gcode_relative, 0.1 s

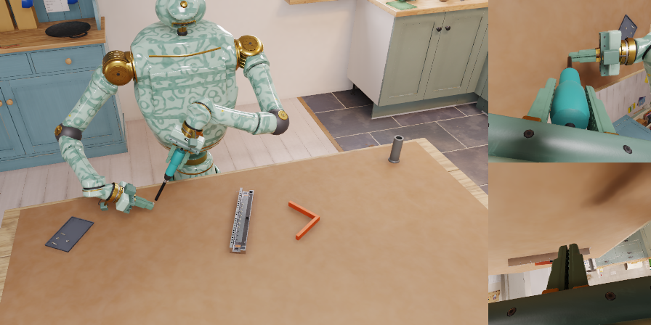R 363 -214 60, 0 79 -61, -100 0 0, 2. L 368 -104 234, 1 -50 -87, -35 -82 46, 37. Base. Camera 1577 -175 1108, -78 20 -60, 26 97 -1

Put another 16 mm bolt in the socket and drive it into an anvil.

T1 G91 G1 X0.0 Y0.0 Z0.0 A0.0 B0.0 C0.0 S2.9
T2 G91 G1 X0.0 Y0.0 Z0.0 A0.0 B0.0 C0.0 S27.1
